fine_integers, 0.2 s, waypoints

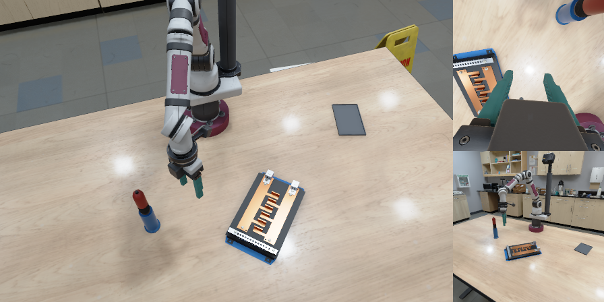R 371 -126 180, 3 1 -100, -85 -52 -3, 49. Camera 839 -153 972, -57 15 -81, 29 96 -2
37085,-12610,17980,-27137,15273,-297,4920

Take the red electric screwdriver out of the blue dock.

34755,-19916,19589,-27194,18264,-4048,5520
